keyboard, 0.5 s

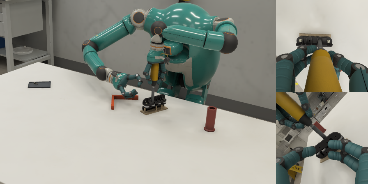R 35 684 1688, 77 7 -64, -51 68 -53, 21, tips 0 -20 130, 12 19 131, -12 18 130. L 100 618 1632, -3 100 -4, -81 -5 -59, 21, tips 0 19 145, 12 -19 146, -12 -20 146. Base. Camera 772, 2 38 92, 100 -5 0

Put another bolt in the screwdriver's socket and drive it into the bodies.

L> f1 x15
